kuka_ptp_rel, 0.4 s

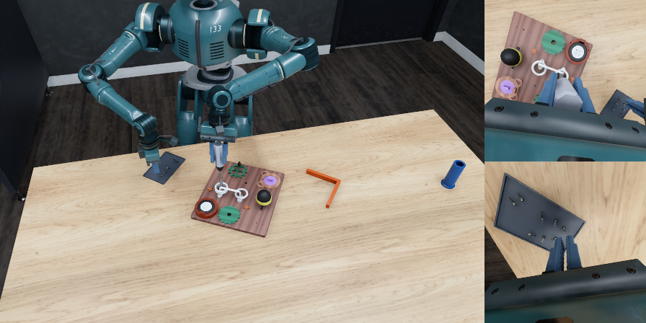R joints 76 27 -91 85 -102 82 -56, 497 -105 50, 0 0 -100, 91 42 0, 6. L joints 108 34 -113 97 -95 67 -116, 547 147 186, 34 0 -94, 0 -100 0, 28. Torso joints 357. Base. Camera 1373 361 1044, -69 -11 -72, -15 99 -1

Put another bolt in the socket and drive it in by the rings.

R: PTP_REL {A1 -1.89, A2 -0.80, A3 -0.92, A4 -1.87, A5 -1.39, A6 -2.10, A7 -0.61}
R: GRIP(8.2)
L: PTP_REL {A1 -0.82, A2 -0.10, A3 -0.33, A4 -0.07, A5 -0.83, A6 -0.68, A7 0.38}
L: GRIP(0.3)
